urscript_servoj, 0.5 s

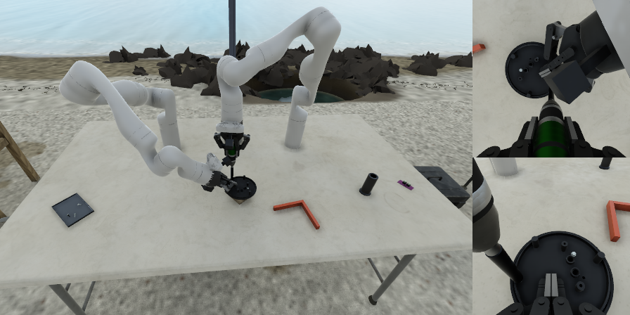R joints -20 62 -50 102 -8 39 108, 428 -41 80, -29 69 -66, 92 40 0, 0. L joints 21 39 -47 82 26 73 120, 383 -38 211, -5 2 -100, -18 -98 -1, 30. Camera 1085 -98 741, -78 9 -62, 9 100 2
servoj([-0.3521, 1.0844, -0.8654, 1.7774, -0.1395, 0.6734, 1.8771]) # right
rq_move(255) # right
servoj([0.3726, 0.6824, -0.8156, 1.4275, 0.4593, 1.2816, 2.0963]) # left
rq_move(165) # left

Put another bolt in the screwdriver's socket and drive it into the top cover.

servoj([-0.3459, 1.0930, -0.8565, 1.7797, -0.1354, 0.6656, 1.8766]) # right
servoj([0.3728, 0.6852, -0.8142, 1.4324, 0.4610, 1.2752, 2.0947]) # left
rq_move(255) # left
